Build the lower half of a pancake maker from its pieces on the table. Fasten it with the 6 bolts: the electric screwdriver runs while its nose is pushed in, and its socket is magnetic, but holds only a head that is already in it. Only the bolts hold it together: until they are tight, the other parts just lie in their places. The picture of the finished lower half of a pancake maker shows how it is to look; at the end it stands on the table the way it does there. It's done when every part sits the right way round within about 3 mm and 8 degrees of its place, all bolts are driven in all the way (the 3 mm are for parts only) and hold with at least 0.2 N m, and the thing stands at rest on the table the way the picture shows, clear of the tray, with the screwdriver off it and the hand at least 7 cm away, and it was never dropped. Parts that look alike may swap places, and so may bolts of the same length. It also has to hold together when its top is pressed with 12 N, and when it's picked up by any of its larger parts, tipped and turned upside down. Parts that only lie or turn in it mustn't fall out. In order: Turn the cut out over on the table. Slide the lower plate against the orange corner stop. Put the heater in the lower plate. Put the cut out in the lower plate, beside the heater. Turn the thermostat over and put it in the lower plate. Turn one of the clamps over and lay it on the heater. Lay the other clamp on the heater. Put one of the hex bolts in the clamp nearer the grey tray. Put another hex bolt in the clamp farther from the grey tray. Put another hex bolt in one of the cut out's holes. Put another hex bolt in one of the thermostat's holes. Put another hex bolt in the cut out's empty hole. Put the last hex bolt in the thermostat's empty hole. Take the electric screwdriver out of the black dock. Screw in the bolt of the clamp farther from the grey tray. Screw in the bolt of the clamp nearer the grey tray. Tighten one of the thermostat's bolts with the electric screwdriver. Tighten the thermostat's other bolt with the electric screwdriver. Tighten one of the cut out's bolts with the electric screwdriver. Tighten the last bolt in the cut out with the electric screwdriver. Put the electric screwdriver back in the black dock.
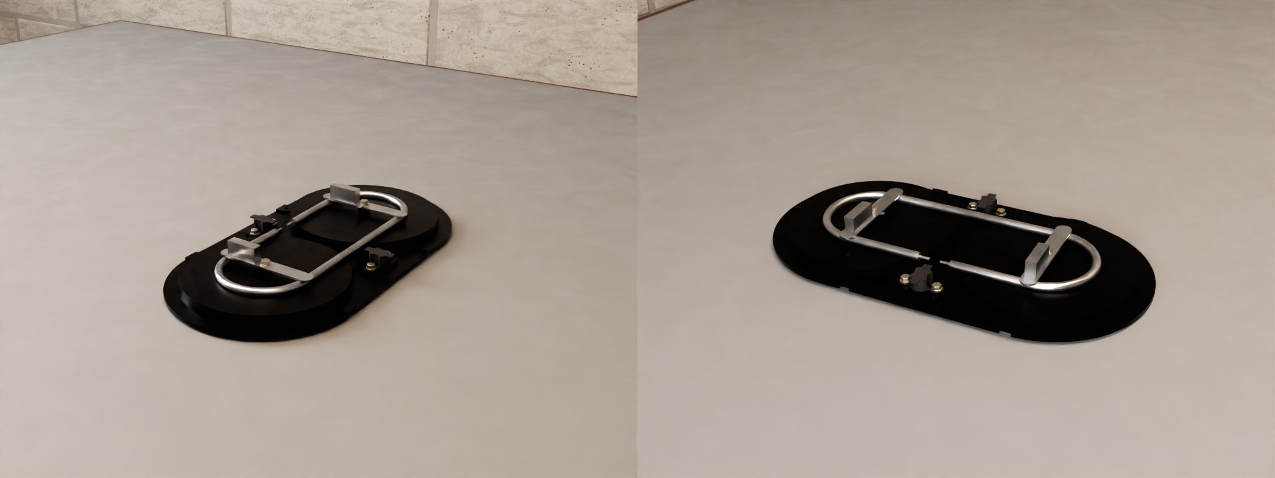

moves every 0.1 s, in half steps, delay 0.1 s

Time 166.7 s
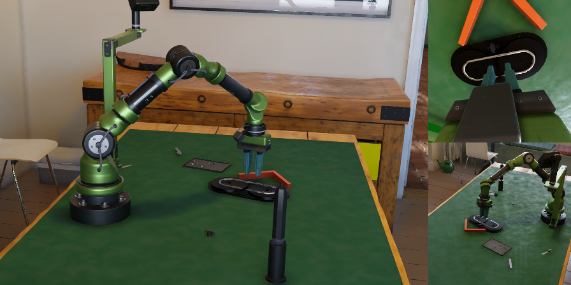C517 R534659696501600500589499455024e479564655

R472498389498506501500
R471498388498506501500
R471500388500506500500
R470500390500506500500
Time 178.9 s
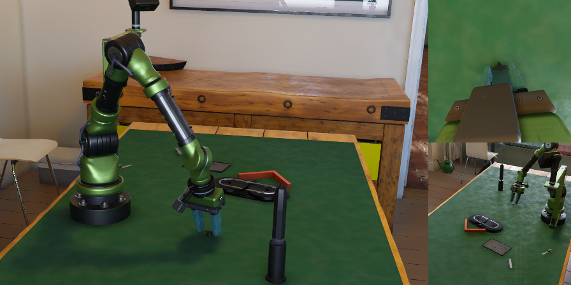C517 R501669612515595527588500452038e447552610

R500512500
hold
hold
R500500500500500500489
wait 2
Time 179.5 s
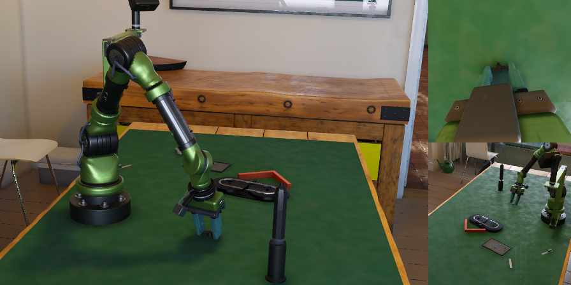C517 R501671612515595527588500453038e449553609

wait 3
R500500500500500500497
hold
R500500500500500500497
R500500500500500500497
R500500500500500500497
R500500500500500500497
R500500500500500500497
R500498500500500500497
R498490501500500500497
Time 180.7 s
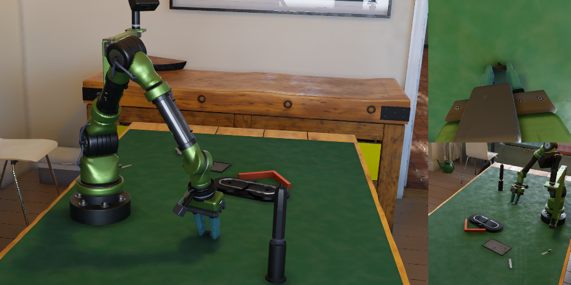C517 R501671612515595527588500453030e449553609

R499478503500502500497
R499462503501504502497
R500454509505510506497
R502456519513524514497
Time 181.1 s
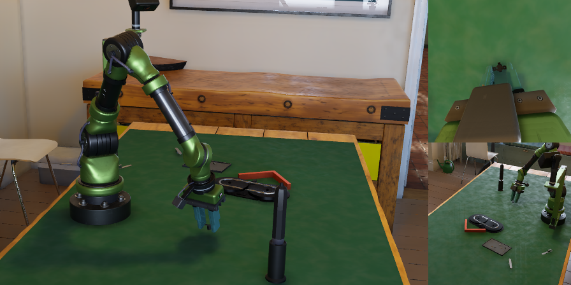C517 R501665612514595527587501451030e446551612

R506468532521538521500
R511480546525550530500
R512490554529558537500
R512494558529562542500
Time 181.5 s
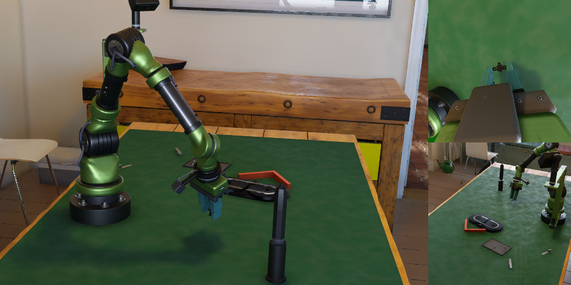C517 R502659620507592538566525429030e447549616

R512494558526560545500
R511496557525558548500
R511496557524558551500
R512496558520556552500
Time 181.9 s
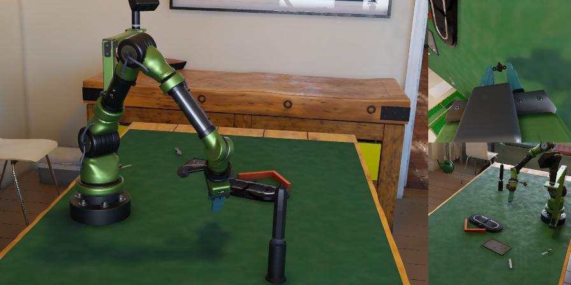C517 R505658632497584554516554417030e454552616

R514496558519554555500
R516496557518550558500
R518496556517548559500
R518496556514548562500
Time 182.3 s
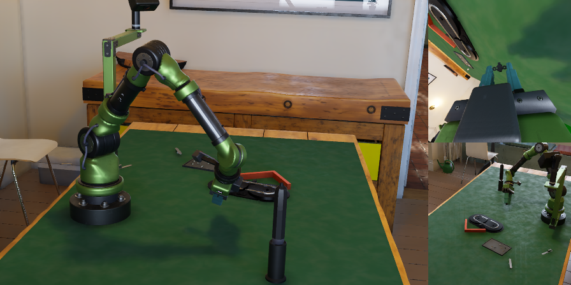C517 R508657645488573568461559429030e463556616

R515500555513546565500
R512504554511542566500
R511506552511538566500
R515510550510534564500
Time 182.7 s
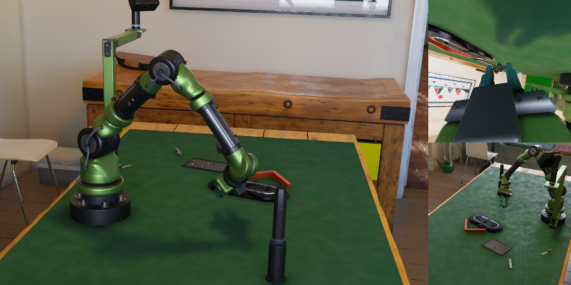C517 R511657657480558579418534453030e472562618

R514514544507528557500
R508520532504520542500
R504524518503512525500
R501528506501506511500
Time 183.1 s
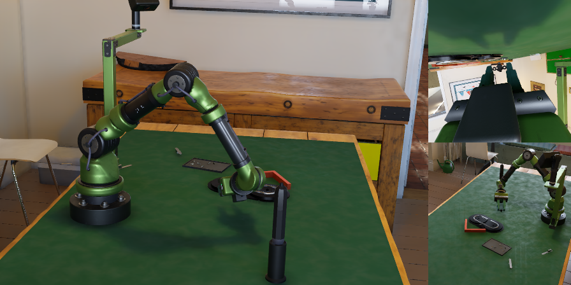C517 R513660665475546585404502471030e481570621

R498530501
R497530499
R499524498
R500516500
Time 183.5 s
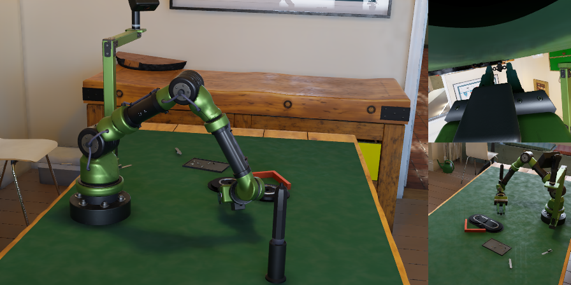C517 R513666665475545586404500472030e484575620

R500510500
hold
hold
hold
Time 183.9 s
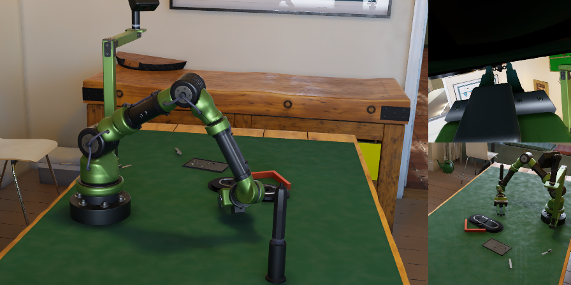C517 R513668665475545586404500472030e485577620

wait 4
R500500500500500500514
R500500500500500500506
hold
hold
hold
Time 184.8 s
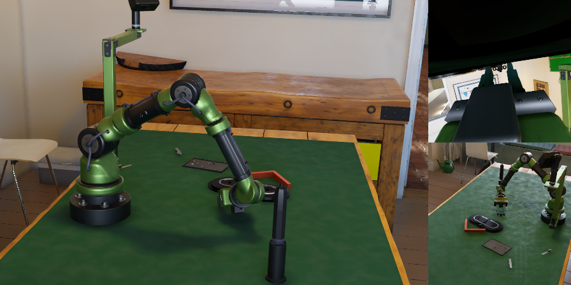C517 R513668665475545586404500472040e485577620

hold
hold
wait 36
R500496500
R502488499
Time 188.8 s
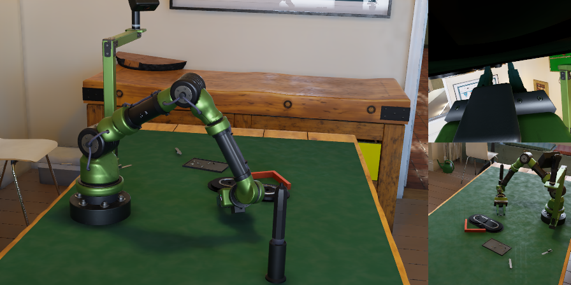C517 R513668665475545586404500472036e485577620

R502478499495500498500
R499470498487500495500
R500472496474500492500
R502484495461498487500
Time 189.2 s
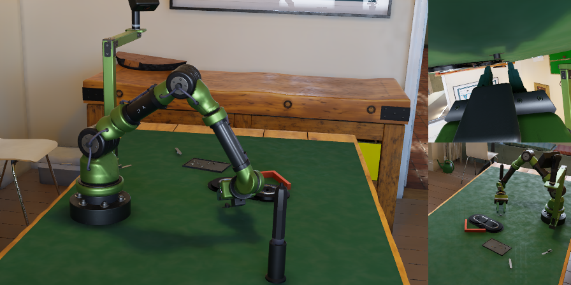C517 R513663665477552582404501472036e482572622

R504496494450498484488
R504502494445498482500
R503504492442496481500
R501506493440496482500
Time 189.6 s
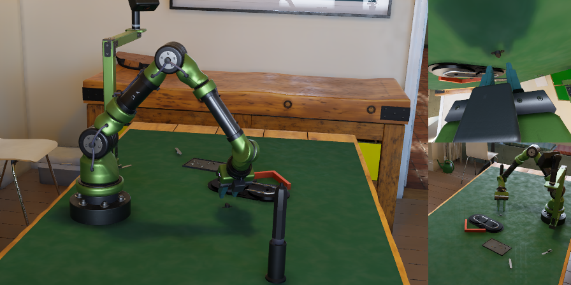C517 R514662663484580557405502470024e474559634

R499508494441496483500
R501508493443496483500
R502512495448498485500
R503518496458498487500
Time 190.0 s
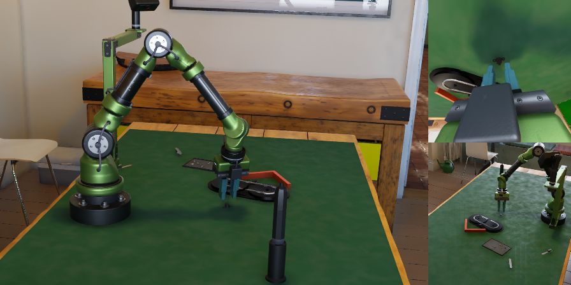C517 R514664662495598518406501466024e464551649

R503520496472498491500
R501518497485500496500
R501514497493500499500
hold
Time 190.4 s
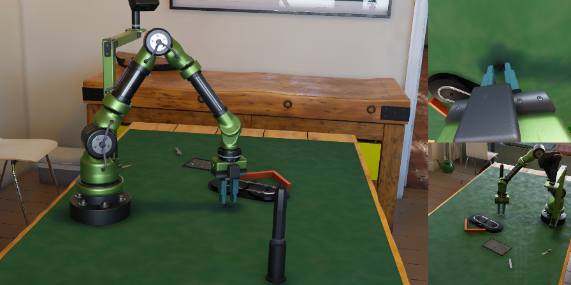C517 R514668661500600500406500466024e463552658

hold
hold
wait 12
R500504500
R498512501
